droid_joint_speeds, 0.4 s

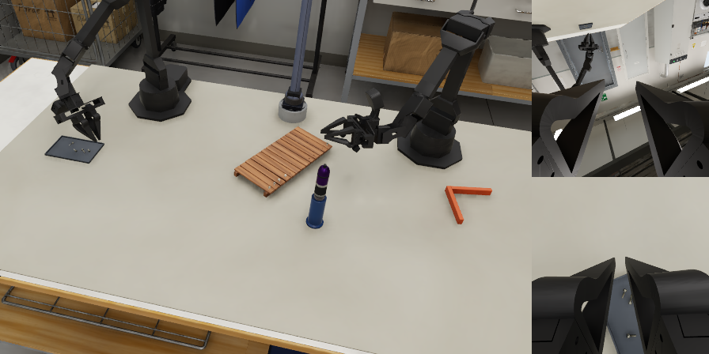R joints -34 2 128 40 60 -131, 369 -541 67, 29 48 -83, 93 -34 14, 11. L joints 35 0 141 138 59 10, 333 134 196, 34 -94 1, 91 33 26, 36. Camera 1261 138 887, -72 -12 -69, -21 98 4

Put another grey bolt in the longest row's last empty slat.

[-0.35, 0.36, -0.25, 0.00, 0.14, 0.17, 0.83, 0.00, 0.00, 0.00, 0.00, 0.00, 0.00, 0.46]
